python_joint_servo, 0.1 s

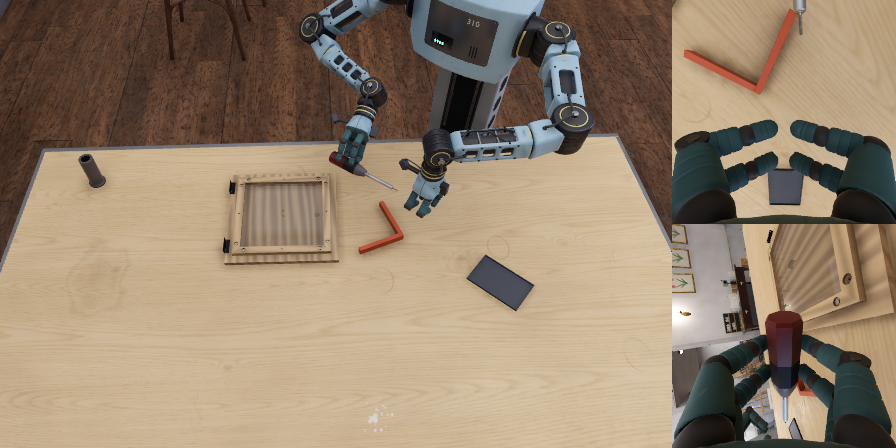R joints 32 50 -70 128 -18 -62 -103, 498 -106 875, 90 19 -40, -39 -8 -92, 25, tips 19 -20 131, 19 21 130, -19 21 130, -19 -20 131. L joints 83 36 -89 89 84 -86 48, 517 152 877, 1 0 -100, -100 9 -1, 10, tips 19 13 109, 19 -13 109, -19 -13 109, -19 13 109. Torso joints 659. Base. Camera 1363 443 1995, -49 -33 -81, -57 82 1
right.servo_j([0.558, 0.873, -1.227, 2.237, -0.316, -1.090, -1.794])
right.gripper.move(0.025)
right.move_thumb(0.019, -0.020, 0.131)
right.move_index(0.019, 0.021, 0.130)
right.move_middle(-0.019, 0.021, 0.130)
right.move_ring(-0.019, -0.020, 0.131)
left.servo_j([1.452, 0.636, -1.557, 1.551, 1.470, -1.506, 0.832])
left.gripper.move(0.010)
left.move_thumb(0.019, 0.013, 0.109)
left.move_index(0.019, -0.013, 0.109)
left.move_middle(-0.019, -0.013, 0.109)
left.move_ring(-0.019, 0.013, 0.109)
torso.move(0.659)
base.move(0.000, 0.000, 0.000)

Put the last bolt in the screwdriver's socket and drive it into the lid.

right.servo_j([0.550, 0.977, -1.248, 2.232, -0.475, -0.900, -1.787])
right.gripper.move(0.010)
right.move_thumb(0.019, 0.005, 0.120)
right.move_index(0.019, -0.018, 0.107)
right.move_middle(-0.019, -0.018, 0.107)
right.move_ring(-0.019, 0.018, 0.109)
left.servo_j([1.488, 0.745, -1.522, 1.586, 1.505, -1.561, 0.754])
left.move_thumb(0.019, 0.012, 0.109)
left.move_ring(-0.019, 0.012, 0.109)
